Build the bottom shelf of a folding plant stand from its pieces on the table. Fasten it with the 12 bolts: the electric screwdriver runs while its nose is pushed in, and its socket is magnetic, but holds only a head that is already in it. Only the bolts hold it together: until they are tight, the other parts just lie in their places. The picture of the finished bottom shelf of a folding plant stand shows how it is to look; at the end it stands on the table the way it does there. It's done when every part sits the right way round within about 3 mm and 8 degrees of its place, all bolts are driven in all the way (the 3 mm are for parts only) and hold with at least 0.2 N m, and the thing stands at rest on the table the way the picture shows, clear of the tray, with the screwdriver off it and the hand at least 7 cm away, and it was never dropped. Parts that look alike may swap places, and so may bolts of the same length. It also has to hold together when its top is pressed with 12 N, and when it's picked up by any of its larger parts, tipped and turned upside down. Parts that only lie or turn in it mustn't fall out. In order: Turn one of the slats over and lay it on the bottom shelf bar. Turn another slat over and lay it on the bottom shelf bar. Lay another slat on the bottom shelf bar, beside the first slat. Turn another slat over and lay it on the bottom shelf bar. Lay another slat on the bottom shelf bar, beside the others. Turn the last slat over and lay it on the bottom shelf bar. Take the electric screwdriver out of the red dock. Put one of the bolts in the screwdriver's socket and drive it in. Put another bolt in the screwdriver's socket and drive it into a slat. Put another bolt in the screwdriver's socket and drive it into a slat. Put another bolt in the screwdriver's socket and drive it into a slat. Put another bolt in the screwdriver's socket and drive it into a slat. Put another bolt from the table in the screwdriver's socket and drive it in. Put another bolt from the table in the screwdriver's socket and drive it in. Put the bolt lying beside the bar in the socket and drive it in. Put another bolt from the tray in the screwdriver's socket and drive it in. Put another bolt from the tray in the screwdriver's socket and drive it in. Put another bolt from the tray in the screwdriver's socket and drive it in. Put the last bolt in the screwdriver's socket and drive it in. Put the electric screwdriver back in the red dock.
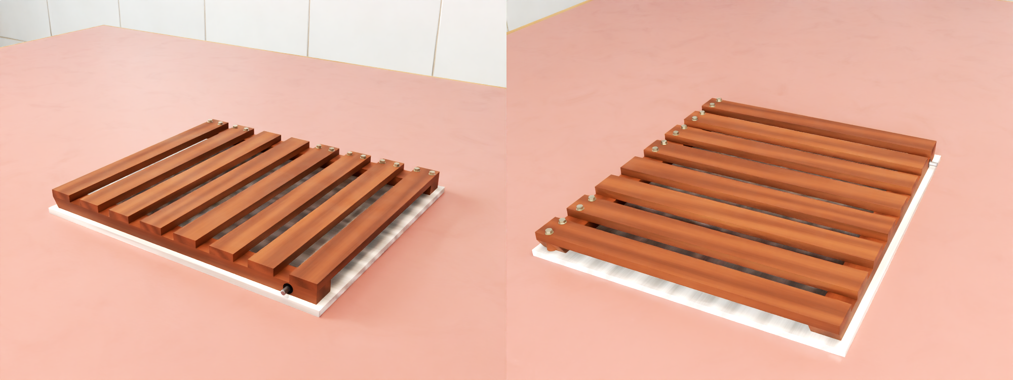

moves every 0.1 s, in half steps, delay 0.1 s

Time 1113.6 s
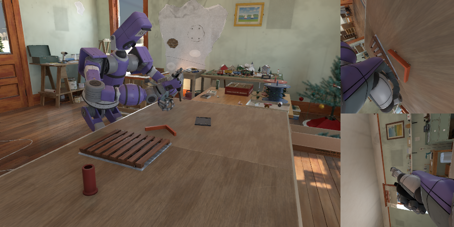C516 R515539578550434556576502435000t566595579i521534577m505529565r489529562e405564547 L503596585567535434575463556000t517459606i519447608m507455563r490457556e504588697

hold
hold
R500498500
hold
hold
hold
hold
hold
hold
hold
hold
hold
hold
hold
hold
hold
hold
hold
hold
hold
hold
hold
hold
hold
hold
hold
hold
hold
hold
hold
hold
hold
Li503514490
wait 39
L502500500
L514498501
L528494504498500500500
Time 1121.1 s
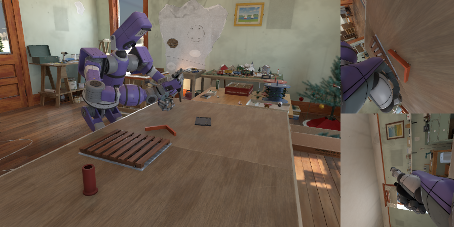C516 R515539578550434556576502435000t566595579i521534577m505529564r489529562e405564547 L503596585566535434575463555000t517459606i519447608m507455563r490457556e504588697

L544490505
L554488504
L554484504
L540482501498500502500
